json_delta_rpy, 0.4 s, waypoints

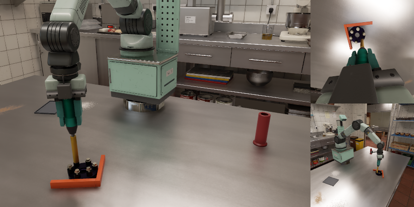R 564 71 167, -1 0 -100, 56 -83 0, 33. Camera 1084 568 480, -84 -40 -36, -42 91 0

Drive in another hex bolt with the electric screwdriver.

{"arm": {"position": {"x": -2.0, "y": -0.5, "z": -9.7}, "rotation": {"roll": -0.1, "pitch": 0.0, "yaw": 0.0}, "grip": 0.00}}
